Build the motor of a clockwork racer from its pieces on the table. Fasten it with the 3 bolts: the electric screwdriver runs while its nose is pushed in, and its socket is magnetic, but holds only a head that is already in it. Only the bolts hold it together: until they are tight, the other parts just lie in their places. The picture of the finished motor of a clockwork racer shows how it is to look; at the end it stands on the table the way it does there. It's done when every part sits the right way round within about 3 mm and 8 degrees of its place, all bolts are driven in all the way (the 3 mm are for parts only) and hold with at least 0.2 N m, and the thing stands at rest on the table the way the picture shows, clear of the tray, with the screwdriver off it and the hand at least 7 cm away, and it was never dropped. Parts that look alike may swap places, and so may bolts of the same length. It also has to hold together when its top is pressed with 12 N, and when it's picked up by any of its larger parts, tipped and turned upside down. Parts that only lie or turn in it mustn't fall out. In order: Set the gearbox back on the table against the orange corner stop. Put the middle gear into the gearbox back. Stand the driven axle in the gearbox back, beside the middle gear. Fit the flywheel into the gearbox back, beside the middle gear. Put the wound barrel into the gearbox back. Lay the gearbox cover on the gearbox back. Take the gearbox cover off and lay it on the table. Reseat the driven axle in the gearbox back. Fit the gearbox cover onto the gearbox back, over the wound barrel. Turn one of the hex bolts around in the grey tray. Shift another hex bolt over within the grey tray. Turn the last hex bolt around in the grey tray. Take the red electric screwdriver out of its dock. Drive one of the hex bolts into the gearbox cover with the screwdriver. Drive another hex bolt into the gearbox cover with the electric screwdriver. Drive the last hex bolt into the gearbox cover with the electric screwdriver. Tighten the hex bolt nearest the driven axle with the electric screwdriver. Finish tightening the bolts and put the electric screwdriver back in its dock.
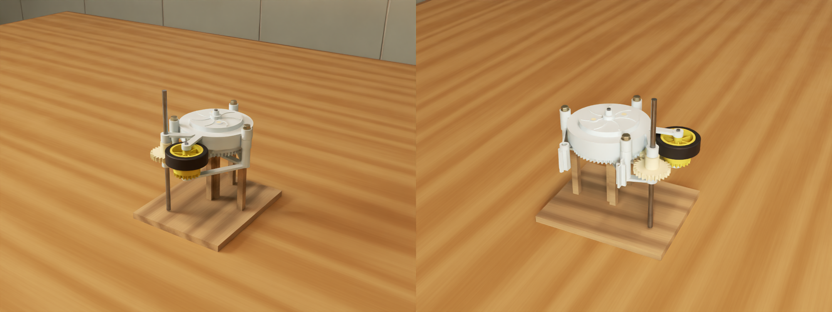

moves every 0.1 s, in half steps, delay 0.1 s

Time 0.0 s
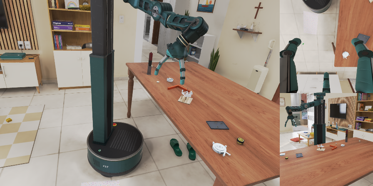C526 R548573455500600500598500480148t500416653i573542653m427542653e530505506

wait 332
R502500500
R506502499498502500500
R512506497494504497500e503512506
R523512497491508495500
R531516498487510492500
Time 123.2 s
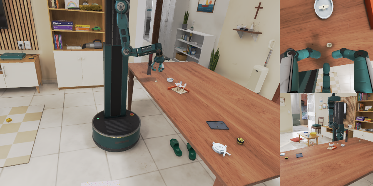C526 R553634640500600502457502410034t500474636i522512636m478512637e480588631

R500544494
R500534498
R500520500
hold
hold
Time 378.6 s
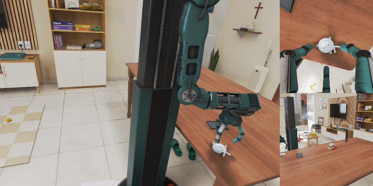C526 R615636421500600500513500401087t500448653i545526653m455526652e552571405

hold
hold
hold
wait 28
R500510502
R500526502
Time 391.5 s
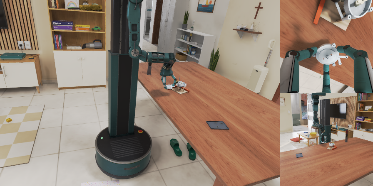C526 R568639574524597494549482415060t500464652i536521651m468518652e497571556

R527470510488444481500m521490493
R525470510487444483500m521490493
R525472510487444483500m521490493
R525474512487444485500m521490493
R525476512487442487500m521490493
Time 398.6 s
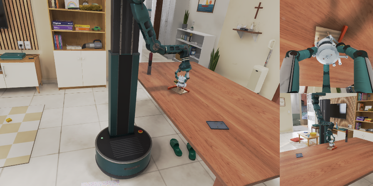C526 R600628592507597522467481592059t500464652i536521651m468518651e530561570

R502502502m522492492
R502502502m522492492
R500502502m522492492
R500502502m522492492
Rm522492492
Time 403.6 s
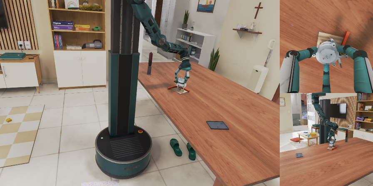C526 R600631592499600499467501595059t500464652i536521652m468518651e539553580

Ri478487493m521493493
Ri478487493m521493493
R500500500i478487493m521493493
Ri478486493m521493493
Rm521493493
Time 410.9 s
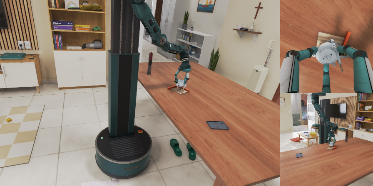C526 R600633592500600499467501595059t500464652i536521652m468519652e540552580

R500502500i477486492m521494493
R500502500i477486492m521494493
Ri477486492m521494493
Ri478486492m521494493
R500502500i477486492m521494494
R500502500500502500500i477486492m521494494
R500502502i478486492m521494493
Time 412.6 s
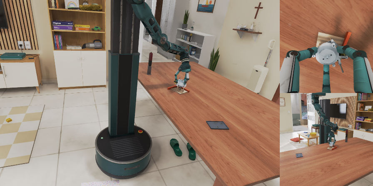C526 R600634592499600499466500594056t500465652i534519651m469518651e541551581

R498506498i480487493m519495494
R498506498500498500500i480487493m519495494
R500508500i480487493m519495494
R500508500500500500500i480487493m519495494
R500508500500502500500i480487493m519495494
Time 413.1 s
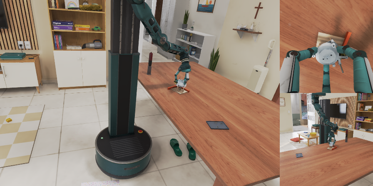C526 R600634592499600499466501594056t500465652i534520651m469518651e541551581

Ri480487493m519495495
R498508500i480487493m519495494
R498510498500498500500i480487493m519495494
Ri480487493m519495495
R498510498500502500500i480488494m519495495
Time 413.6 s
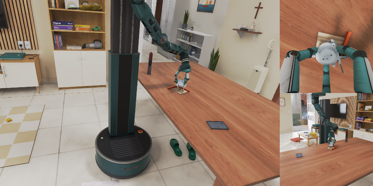C526 R600634592499600499467501594056t500465652i534520651m470518651e541551581

Ri480487493m519495495
R498512498i480487493m519495494
R498514498500500502500i480487493m519495494
R498516498i480488494m519495495
Ri481488494m519495495
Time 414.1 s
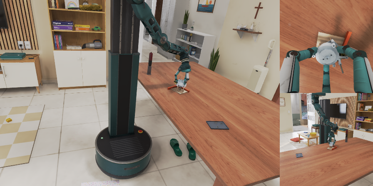C526 R600634592500600499467501594056t500465652i534520651m469518651e542551581

R498516498i481488494m519495495
Ri481488494m519495495
Ri481488494m519495495
R498510500t500516495i480488494m519489493
hold
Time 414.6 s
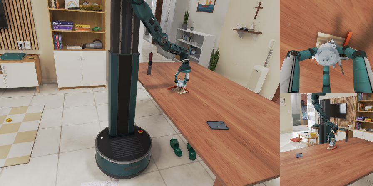C526 R600635592499600499467500594054t500466651i533519651m471517651e542550582

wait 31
Rm519490493
Rm519490493
Rm519490493
R498508498i479488493m519490493
R496502500m519490493
R496498500500500498500m519490493
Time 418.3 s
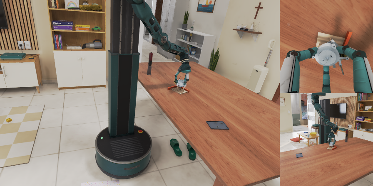C526 R600635592499600499467500594053t500466651i533519651m471517651e542550582

R498500500m520490493
R500502500m520490493
Rm520490493
R500502500500502500500m520490493
R498504500m520490493
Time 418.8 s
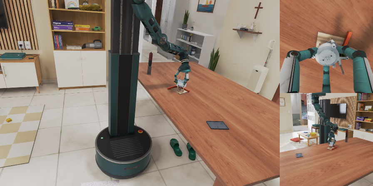C526 R600635592500600499467501594053t500466651i533519651m471517651e541551581

Rm520490493
R498504498500498500500m520490493
Rm520490493
R500504498500502500500m520490493
Rm520490492
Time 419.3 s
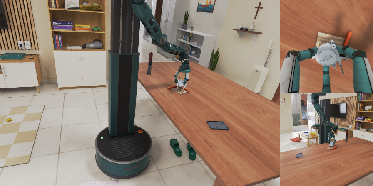C526 R600635592500600499467501594053t500466651i533519651m471517651e541551581

R500506500m520490492
Rm520490492
R498506500500498502500m520490493
Rm520490493
R498508498500502500500m520490493
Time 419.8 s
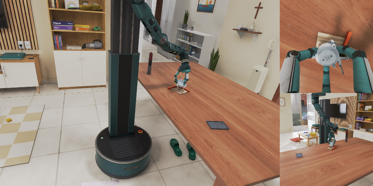C526 R600635592500600499468501595053t500466651i533519651m471517651e541551581

Rm520490493
R500508498500500500500m520490493
R500508498500498500500m520490493
R500510500m520490493
Rm520490493
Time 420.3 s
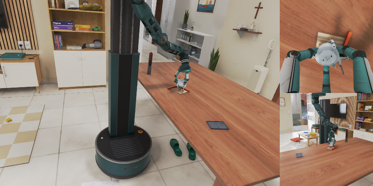C526 R600635592500600499468501595053t500467651i533519651m471517651e542551581

R498510500500502500500m520490493
Rm520490493
R498512498500498502500m520490493
Rm520490493
Rm520490493
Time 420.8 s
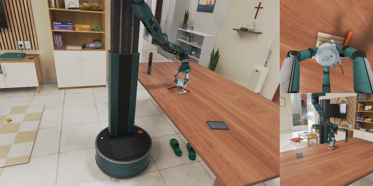C526 R600635592500600499468501595053t500467651i533519651m471517651e542550581

R498512498500502500500m520490493
R498512500m520490493
R498514500m520490493
R498514500500498500500m520490493
R498514498m520490493
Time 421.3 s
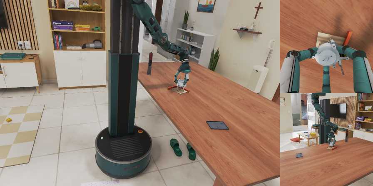C526 R600635592500600499468501595053t500466651i533519651m471517651e542550582

Rm520490493
R498516498m520490492
R498518498m520490492
Rm520490492
R498512498t500516495i481489494m520489493
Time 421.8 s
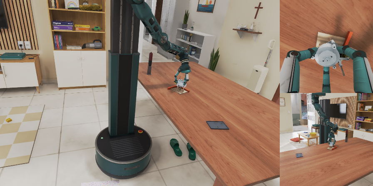C526 R600636592500600499467501595049t500468651i530518650m472516651e542550582

R496520498i483490495
R496518498500500502500t500509497i491495498m512493496
Rt500502501i501501503m503498501
Rt500497503i508505505m496502505
Rt500495503i510506504m493504505
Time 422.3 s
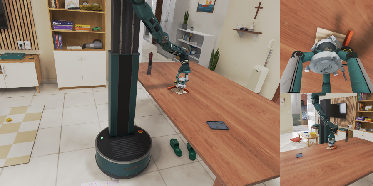C526 R601637593500600500467500595016t500481647i513508646m487508645e543549582

Rt500493503i510506504m493504504
Rt500492503i510507504
Rm496502501
Rt500491503i511506504m497502501
Ri512507504m497502501
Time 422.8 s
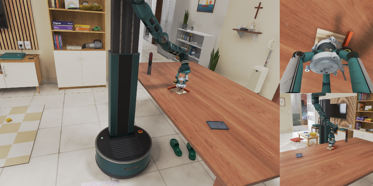C526 R600637592500600499467500595024t500481648i516509647m479512650e543549582

Rm497502501
Rt500491504
hold
Ri512507505
Rt500491503
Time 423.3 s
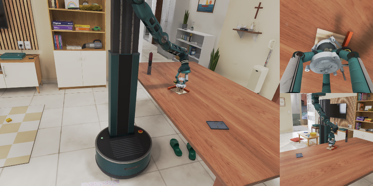C526 R600637592500600499467500595028t500481649i517510647m475514652e543549582

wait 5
Rm499501501
hold
hold
hold
hold
Rt500490504
hold
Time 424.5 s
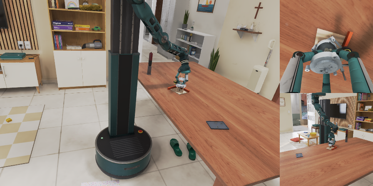C526 R600637592500600499467500595029t500481649i517510648m474515653e543549582

hold
hold
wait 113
R500502500
R500500500
R498498498t500489503i512507504m499501500
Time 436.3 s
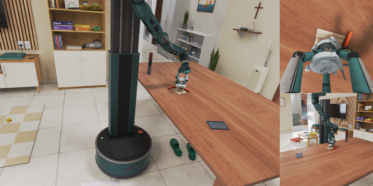C526 R600637593500600499467500595030t500480649i517510648m474515653e543549582

R498496496i510506504
R498494496t500484502i514508504m494503500
R496492496t500482503i516509504
R497492494t500480503i519511505
R497494494t500477504i523513506
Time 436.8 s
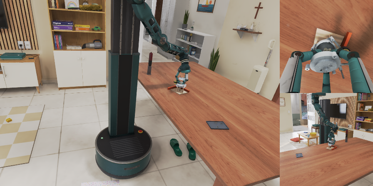C526 R599635592500600500467500595035t500477649i517510648m470518653e540552580

R496496496t500475504i526515506
R496498498t500472505i530517506
Rt500470505i533519506
Ri533519506
Rt500494501i506503501
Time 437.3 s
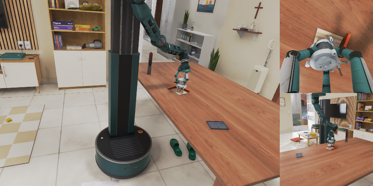C526 R599634591500600500467500595063t500457653i534520653m468519653e538554579

Rt500507500i492495499
Rt500511500i487492499
Rt500512499i490494499
Rt500510499
Rt500508499
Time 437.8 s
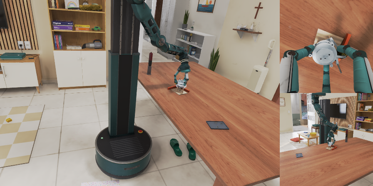C526 R599634591500600499467501595065t500456654i535520653m468519653e538554579

Rt500508498i491495498m508495498
Rt500513496i483490494m517490494
Rt500516495i479488492m520488493
Rt500514496i483490494m515491495
Rt500511498i489494497m507496498
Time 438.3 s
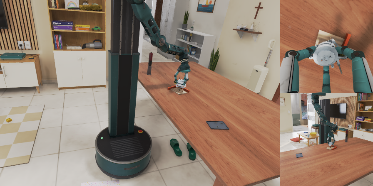C526 R599634591500600499467501595053t500461652i530517652m473516651e538554579

Rt500504500i496498499m501499499
Rt500496502i504502502m495503503
Rt500496502
hold
R500498500
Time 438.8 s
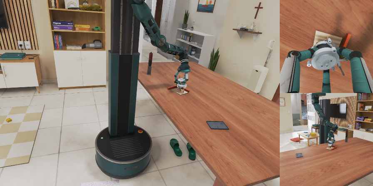C526 R599635591500600499467501595044t500467652i526515651m475514652e538553579

Rt500497500i504503500m494503500
Rt500499500i500500501m501500500
Rt500497500i503502500m495503500
hold
hold
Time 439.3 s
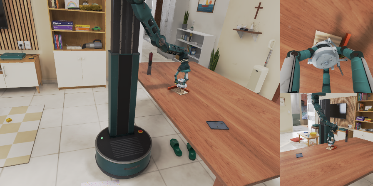C526 R599634591500600499467500595049t500466652i529517652m472516652e538554579

Rt500497501i503501501m497502501
Rt500497501m498501500
Rt500496501
hold
Rt500496501
Rt500496501
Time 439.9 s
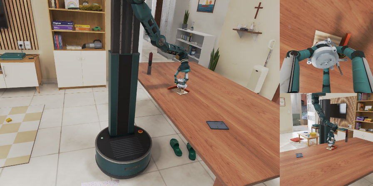C526 R599634591500600499467500595057t500464652i532519653m468519652e538554579

hold
Rt500495501
hold
hold
hold
hold
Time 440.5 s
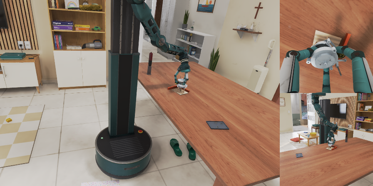C526 R599634591500600499467501595058t500463652i532519653m468519652e538554579

Rt500496501
hold
Rt500496501
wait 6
Rt500499500
Rt500500501
Rt500501500
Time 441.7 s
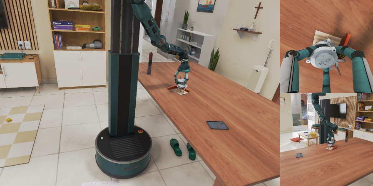C526 R599634591500600499467501595060t500460653i532519653m468519652e538554579

hold
hold
Rt500501499
Rt500502499
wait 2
Rt500503500
hold
Rt500503500
hold
Rt500503499
Rt500504499
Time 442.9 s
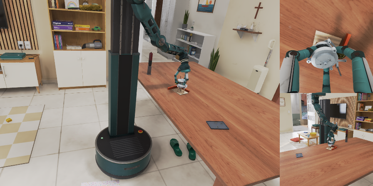C526 R599634591500600499467501595059t500461653i532519653m468519652e538554579

hold
hold
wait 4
Rt500504500
hold
hold
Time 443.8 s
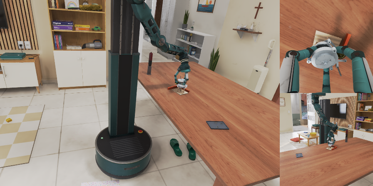C526 R599634591500600499467501595058t500462653i532519653m468519652e538554579

hold
Rt500505499
hold
hold
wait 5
Rt500504498
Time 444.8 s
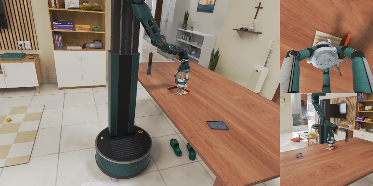C526 R599634591500600499467501595058t500463653i532519653m468519652e538554579

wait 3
Rt500502500
Rt500501500
hold
Rt500501500
hold
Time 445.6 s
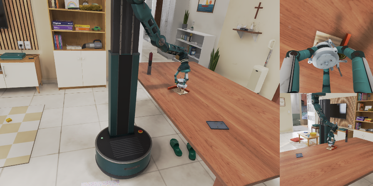C526 R599634591500600499467501595057t500464652i532519653m468519652e538554579

Rt500500501
hold
hold
hold
Rt500499500
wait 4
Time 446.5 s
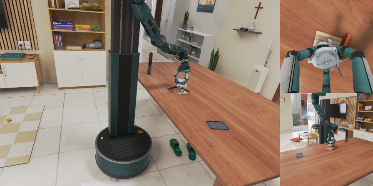C526 R599634591500600499467501595058t500463653i532519653m468519652e538554579

hold
Rt500499500
hold
hold
hold
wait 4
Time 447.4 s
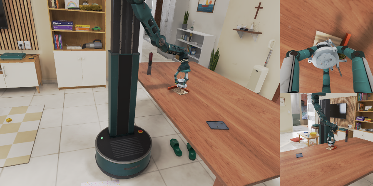C526 R599634591500600499467500595058t500463653i532519653m468519652e538554579

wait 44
Rt500500499
hold
hold
Rt500500501
Rt500500501
hold
hold
